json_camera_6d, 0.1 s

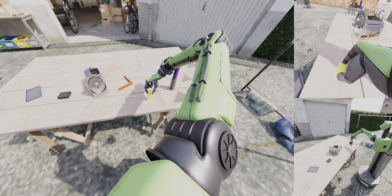R 22 -42 693, -10 90 42, -99 -12 1, 11, tips 15 29 124, 15 66 125, 6 45 64, -10 43 57. Base. Head -48 50. Camera 585, 0 -64 -77
{"arm": {"position": [0.022, -0.042, 0.693], "rotation": [-0.056, 0.414, -0.908, -0.993, -0.118, 0.008], "gripper": 0.011, "thumb": [0.015, 0.029, 0.124], "index": [0.015, 0.066, 0.125], "middle": [0.006, 0.045, 0.064], "ring": [-0.010, 0.043, 0.057]}, "base": [0.000, 0.000, 0.000], "head": [-0.838, 0.871]}

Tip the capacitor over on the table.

{"arm": {"position": [0.022, -0.053, 0.681], "rotation": [-0.058, 0.416, -0.907, -0.993, -0.118, 0.009], "gripper": 0.000, "thumb": [0.016, 0.036, 0.122], "index": [0.016, 0.059, 0.123], "middle": [0.006, 0.044, 0.064], "ring": [-0.010, 0.043, 0.057]}, "base": [0.000, 0.000, 0.000], "head": [-0.836, 0.872]}
